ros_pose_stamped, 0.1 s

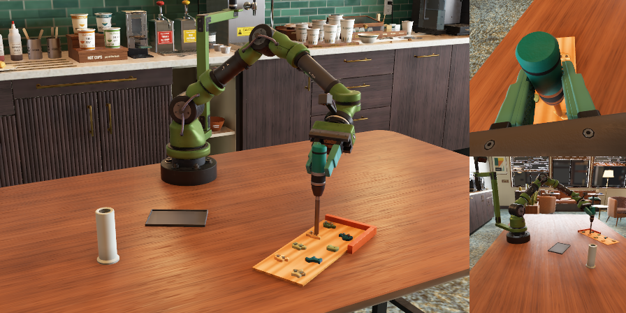R 450 -325 178, -15 -84 -53, -98 18 0, 32. Camera 664 -1599 605, -29 91 -30, 95 31 0
pose: {position: {x: 0.4505, y: -0.3254, z: 0.1777}, orientation: {x: 0.560, y: -0.671, z: 0.312, w: 0.372}}
gripper: {position: 0.0325}

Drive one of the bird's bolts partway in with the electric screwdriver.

pose: {position: {x: 0.4501, y: -0.3248, z: 0.1735}, orientation: {x: 0.561, y: -0.672, z: 0.309, w: 0.371}}
gripper: {position: 0.0000}
